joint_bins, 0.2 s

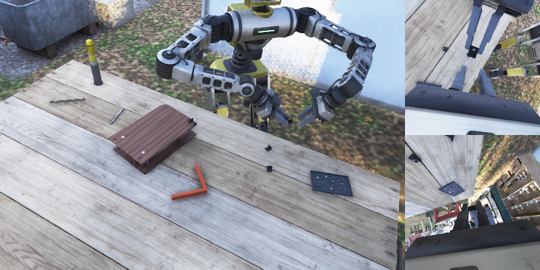R joints 85 53 -96 119 -102 30 18, 452 -50 188, 36 71 -61, -81 56 17, 19. L joints 90 19 -90 69 -60 83 -65, 474 9 193, -31 -41 -86, -90 43 12, 30. Torso joints 383. Base. Camera 1151 -653 921, -67 26 -70, 31 95 6

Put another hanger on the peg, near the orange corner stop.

129 142 131 128 154 140 139 30 131 123 107 154 102 106 182 69 128 128 128 128
